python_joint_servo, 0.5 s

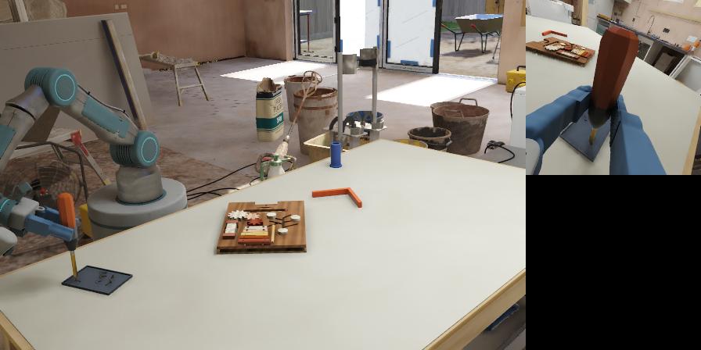R joints 68 43 87 60 91 45, 429 -420 143, 67 64 -37, 69 -72 1, 33. Torso joints 16. Base. Camera 1688 -878 713, -71 62 -34, 67 74 -5
arm.servo_j([1.189, 0.759, 1.514, 1.039, 1.592, 0.781])
arm.gripper.move(0.033)
torso.move(0.016)
base.move(0.000, 0.000, 0.000)

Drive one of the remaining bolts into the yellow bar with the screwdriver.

arm.servo_j([1.193, 0.771, 1.505, 1.037, 1.594, 0.779])
arm.gripper.move(0.020)
